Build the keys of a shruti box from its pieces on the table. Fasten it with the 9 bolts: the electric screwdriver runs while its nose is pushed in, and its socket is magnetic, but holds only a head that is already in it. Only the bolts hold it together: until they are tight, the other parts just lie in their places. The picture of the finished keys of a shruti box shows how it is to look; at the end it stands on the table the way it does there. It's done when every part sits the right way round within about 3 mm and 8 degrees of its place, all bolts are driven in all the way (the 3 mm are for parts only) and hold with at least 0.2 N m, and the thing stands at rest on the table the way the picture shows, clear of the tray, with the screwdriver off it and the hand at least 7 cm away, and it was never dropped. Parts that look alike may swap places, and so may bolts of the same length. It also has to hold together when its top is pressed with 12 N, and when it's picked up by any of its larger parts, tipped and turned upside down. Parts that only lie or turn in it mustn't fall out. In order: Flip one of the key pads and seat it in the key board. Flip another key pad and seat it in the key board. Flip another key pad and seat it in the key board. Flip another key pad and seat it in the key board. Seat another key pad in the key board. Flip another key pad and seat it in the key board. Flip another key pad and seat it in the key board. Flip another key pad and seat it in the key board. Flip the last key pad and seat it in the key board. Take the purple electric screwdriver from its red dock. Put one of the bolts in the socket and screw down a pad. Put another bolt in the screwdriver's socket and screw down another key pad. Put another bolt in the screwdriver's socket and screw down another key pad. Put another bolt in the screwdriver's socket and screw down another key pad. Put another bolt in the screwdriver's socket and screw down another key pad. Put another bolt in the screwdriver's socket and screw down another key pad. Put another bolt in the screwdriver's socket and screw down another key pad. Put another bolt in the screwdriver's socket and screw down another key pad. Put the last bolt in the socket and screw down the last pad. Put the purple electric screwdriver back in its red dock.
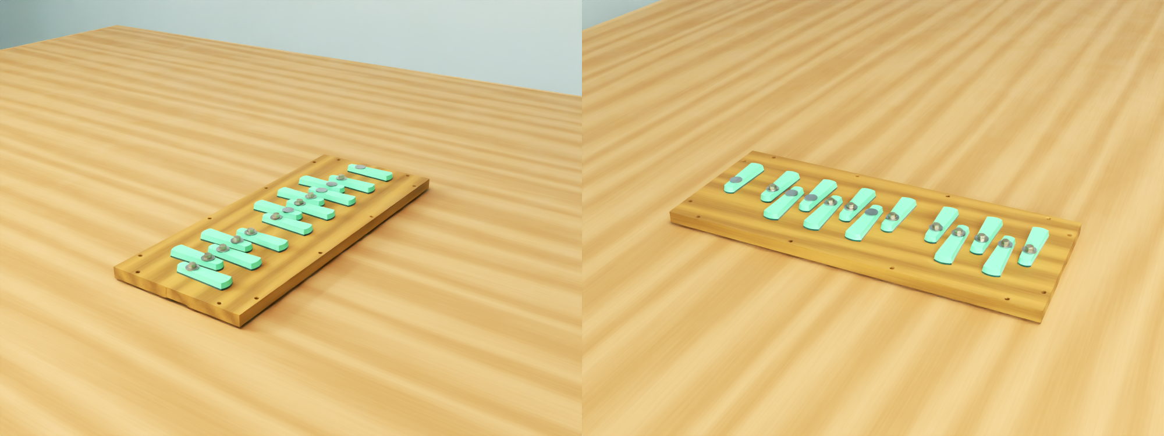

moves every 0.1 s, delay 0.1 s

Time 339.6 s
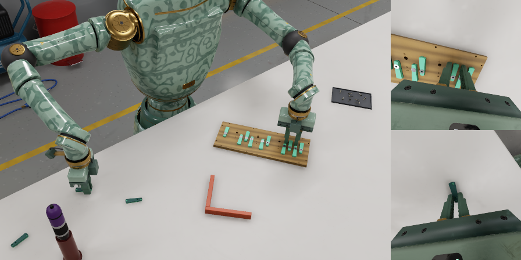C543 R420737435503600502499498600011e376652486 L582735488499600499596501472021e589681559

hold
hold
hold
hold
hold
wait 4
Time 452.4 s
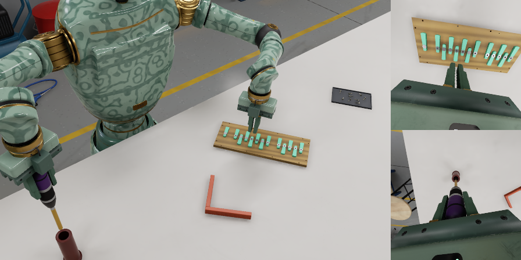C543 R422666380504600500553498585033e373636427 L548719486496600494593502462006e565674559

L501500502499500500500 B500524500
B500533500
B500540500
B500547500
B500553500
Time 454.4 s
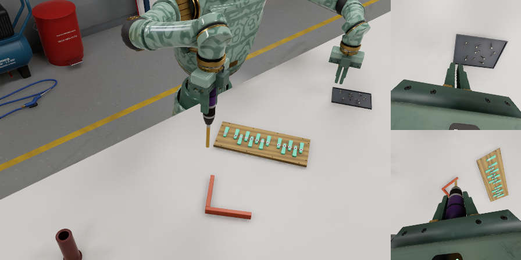C543 R512665451503600500553499585033e463636498 L638719557495600493593502462006e654674630

B500521500
B500513500
hold
hold
hold
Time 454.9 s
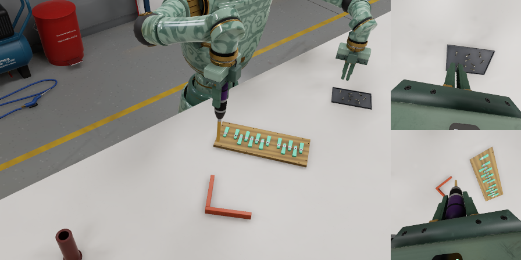C543 R517665455503600500553499585033e468636502 L643719560495600493593501462006e659674634

hold
hold
hold
hold
hold
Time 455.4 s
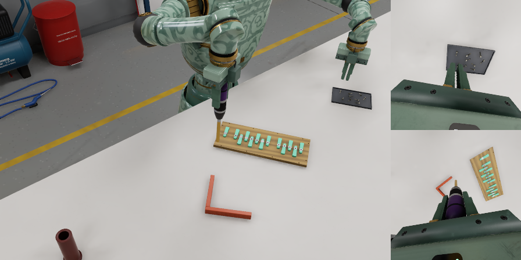C543 R517665455503600500553498585033e468636502 L643719560496600493593501462006e659674634

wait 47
L499502499
L499506498
L499513497
L499517497
L499518498
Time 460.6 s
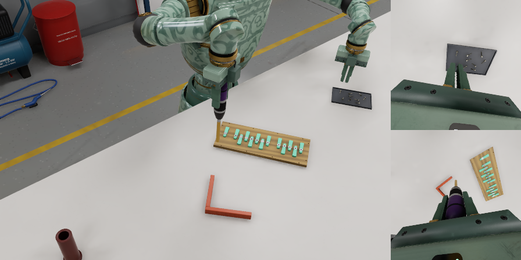C543 R517665455503600500553498585033e468636502 L643722559495600493592502462006e658676633

L499517499
L499512500
L500507501
L500503501
hold
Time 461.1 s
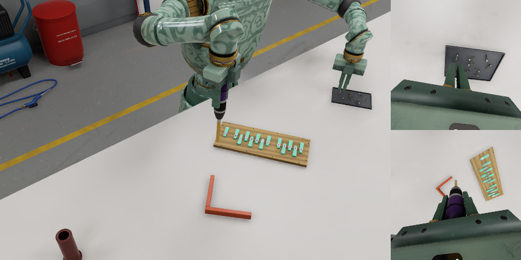C543 R517665455503600500553498585033e468636502 L643730559496600493593501462006e657681633

hold
hold
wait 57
L500501502
L500504503
L500508504
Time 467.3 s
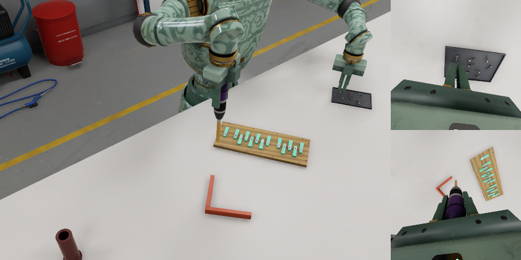C543 R517665455503600500553498585033e468636502 L643731559496600493593501462006e657681633

L501510504500499500500
L501510503
L500508502
L500505502
L500503501
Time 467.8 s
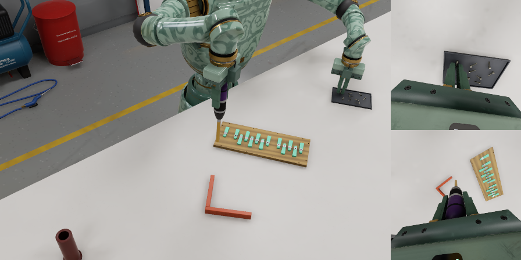C543 R517665455503600500553498585033e468636502 L643736560495600493593502463006e656683635

L500502501
hold
L500500501
L500500501500500500494
hold
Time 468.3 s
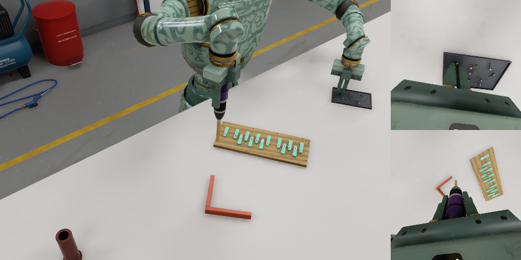C543 R517665455503600500553498585033e468636502 L643737560496600493593502463002e656684635

hold
hold
hold
hold
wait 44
R501498502 L500499500
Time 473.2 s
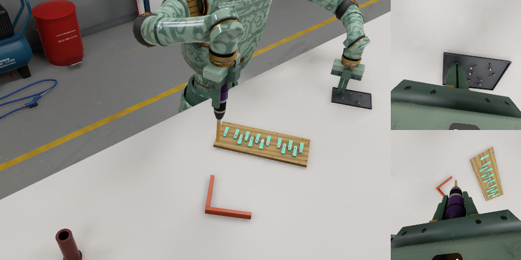C543 R517665455503600500553498585033e468636502 L643737560496600493593502463002e656684635

R505499505 L500497500
R511499511 L499493500
R519500518 L499486500500499500500
R527500524 L498482499500498501500
R534500530 L496482497499494503500
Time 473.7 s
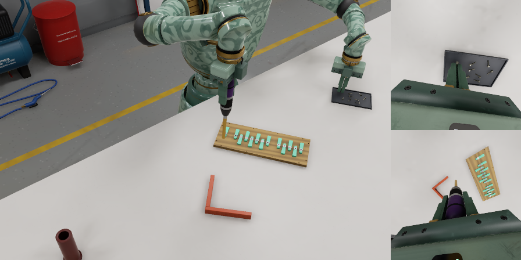C543 R523666460503600499553499585033e469636501 L643733560496600493593502464002e657682635

R538499533 L492484495498489506500
R540499533 L487488492497482510500
R541500533 L483491488496477513500
R542500533 L481494486497474516500
R542500533 L479495485498473518500
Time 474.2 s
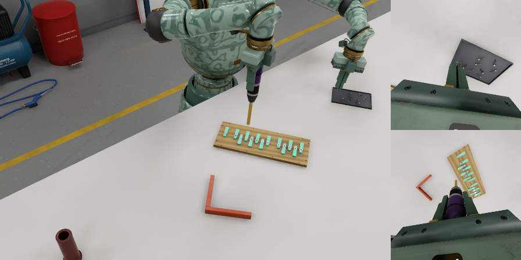C543 R543667477503600500553499585033e477632500 L636726555483597485598516492002e658680634

R542499533 L480496484498473518500
R541499533e533495500 L479496485499473518500
R540499534 L479495486501474520500e496511500
R539500535 L479494486503474521500
R540500534 L480495486504475521500
